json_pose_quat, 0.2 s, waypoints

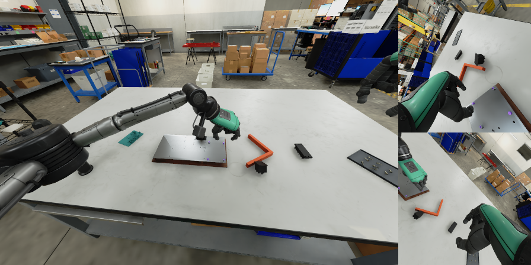R 497 -333 289, 0 0 -100, 97 26 0, 24, tips 15 20 124, 15 74 125, 7 44 74, -10 40 66, -21 40 59. L 585 -39 92, 29 1 -96, -4 100 0, 26, tips 15 -18 124, 15 -76 125, 7 -44 74, -10 -41 65, -21 -39 59. Base. Head 6 25. Camera 207 10 430, 76 10 -64, 11 -99 -3
{"right": {"position": [0.497, -0.333, 0.289], "rotation": [0.000, -0.609, -0.793, 0.000], "gripper": 0.024, "thumb": [0.015, 0.020, 0.124], "index": [0.015, 0.074, 0.125], "middle": [0.007, 0.044, 0.074], "ring": [-0.010, 0.040, 0.066], "little": [-0.021, 0.040, 0.059]}, "left": {"position": [0.585, -0.039, 0.092], "rotation": [0.149, -0.019, 0.989, 0.002], "gripper": 0.026, "thumb": [0.015, -0.018, 0.124], "index": [0.015, -0.076, 0.125], "middle": [0.007, -0.044, 0.074], "ring": [-0.010, -0.041, 0.065], "little": [-0.021, -0.039, 0.059]}, "base": [0.000, 0.000, 0.000], "head": [0.109, 0.433]}

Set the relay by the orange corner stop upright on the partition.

{"right": {"gripper": 0.023, "middle": [0.007, 0.043, 0.073], "little": [-0.022, 0.040, 0.059]}, "left": {"position": [0.556, -0.082, 0.092], "rotation": [0.213, -0.028, 0.977, 0.005], "thumb": [0.015, -0.019, 0.124], "index": [0.015, -0.075, 0.125], "ring": [-0.010, -0.041, 0.066], "little": [-0.021, -0.039, 0.058]}}
